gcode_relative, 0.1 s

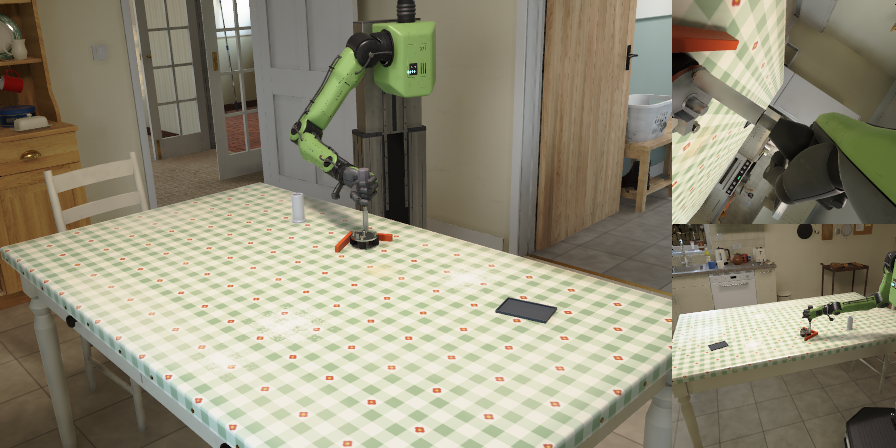R 542 -395 153, 84 -53 -9, 53 85 -6, 0, tips 35 63 103, 20 36 69, 5 36 69, -9 32 64. Base. Camera 2227 -1072 686, -89 32 -32, 35 93 -5

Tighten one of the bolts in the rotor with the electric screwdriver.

G4 P0
